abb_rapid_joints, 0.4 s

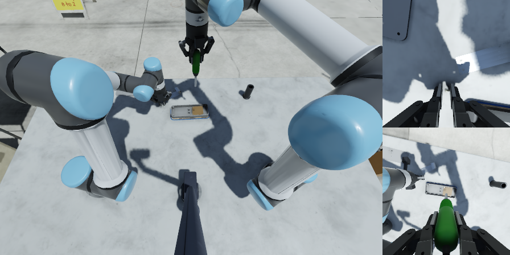R joints 30 8 79 86 90 19, 471 -32 366, 0 -1 -100, 19 -98 0, 31. L joints 16 19 120 139 91 -151, 499 159 29, 0 0 -100, 23 -97 0, 14. Camera -96 -1 845, 46 -1 -89, -2 -100 0
T_ROB_R: MoveAbsJ [29.7,8.1,78.6,86.5,90.0,18.8], vmax, fine, tool0;
T_ROB_R: g_MoveTo 31.3;
T_ROB_L: MoveAbsJ [15.8,18.6,120.5,138.9,90.5,-151.0], vmax, fine, tool0;
T_ROB_L: g_MoveTo 14.0;

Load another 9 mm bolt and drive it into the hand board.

T_ROB_R: MoveAbsJ [29.7,8.1,78.5,86.4,90.1,18.8], vmax, fine, tool0;
T_ROB_R: g_MoveTo 21.4;
T_ROB_L: MoveAbsJ [15.6,18.2,120.1,138.1,90.5,-151.1], vmax, fine, tool0;
